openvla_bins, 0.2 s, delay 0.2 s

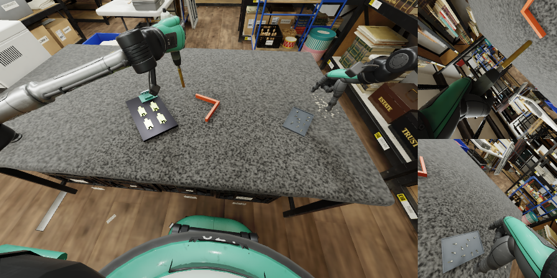R 419 -153 536, 1 56 83, -16 -82 55, 58, tips 15 -2 125, 15 99 126, 6 43 73, -10 40 65, -21 39 59. L -137 -329 453, -44 -69 58, -89 28 -35, 0, tips 34 -64 103, 20 -39 66, 5 -37 67, -9 -33 64, -21 -31 62. Base. Camera 508, -1 -55 -83

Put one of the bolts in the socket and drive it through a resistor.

129 128 131 129 126 126 0 128 136 125 128 119 125 128 128 126 128 128 127 128 128 127 158 122 121 129 145 159 0 128 128 128 128 128 128 128 128 128 128 128 128 128 128 128 128 128 128
